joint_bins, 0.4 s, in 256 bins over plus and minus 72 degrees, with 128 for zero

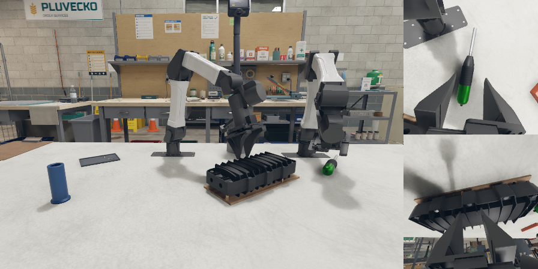R joints 50 8 106 42 96 13, 304 -24 80, 34 24 -91, -58 82 0, 40. L joints 14 11 113 82 106 -18, 238 315 85, -34 36 -87, 61 79 9, 60. Camera 1019 -143 312, -97 -3 -22, -3 100 0

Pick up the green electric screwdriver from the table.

128 128 127 132 128 128 136 128 130 128 128 127 128 205
